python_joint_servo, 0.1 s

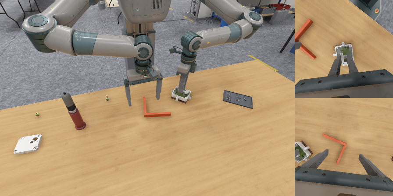R joints 73 38 -91 112 -107 84 -105, 535 -163 86, 0 0 -100, 0 -100 0, 128. L joints 67 26 -90 113 67 -89 128, 494 64 62, 1 0 -100, -66 75 0, 24. Torso joints 739. Base. Camera 1032 -314 589, -69 23 -69, 32 95 0
right.servo_j([1.280, 0.662, -1.594, 1.950, -1.863, 1.470, -1.837])
right.gripper.move(0.128)
left.servo_j([1.177, 0.453, -1.565, 1.965, 1.170, -1.556, 2.233])
left.gripper.move(0.024)
torso.move(0.739)
base.move(0.000, 0.000, 0.000)

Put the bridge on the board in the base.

right.servo_j([1.280, 0.662, -1.594, 1.948, -1.860, 1.471, -1.838])
left.servo_j([1.162, 0.458, -1.567, 1.966, 1.153, -1.540, 2.237])
left.gripper.move(0.000)
